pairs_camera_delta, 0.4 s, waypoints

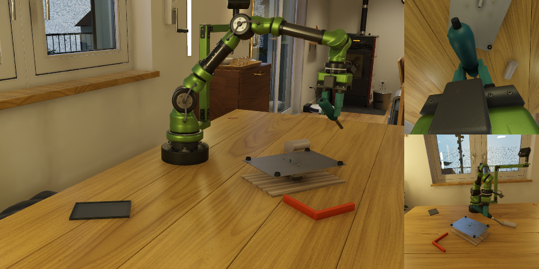R 406 -72 1369, -5 98 21, -78 -17 60, 30. Camera 1244, 1 -97 -26

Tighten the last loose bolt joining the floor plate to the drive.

position x=-46 y=-24 z=-55 rotation rx=-18.2 ry=+3.4 rz=+18.4 grip=-30
